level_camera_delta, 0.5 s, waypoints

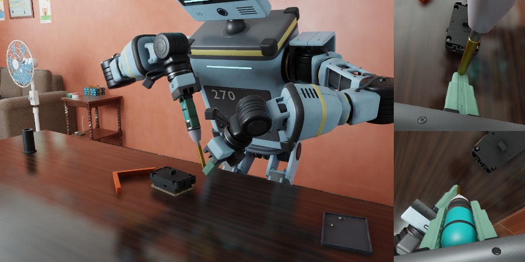R -12 211 912, 26 94 -23, -22 29 93, 35. L 29 326 873, -46 77 44, 69 0 72, 0. Base. Camera 414, 0 25 97, 100 1 0

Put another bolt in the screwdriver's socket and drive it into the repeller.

R500499500500501499465 L500499501499500500500 B500500500
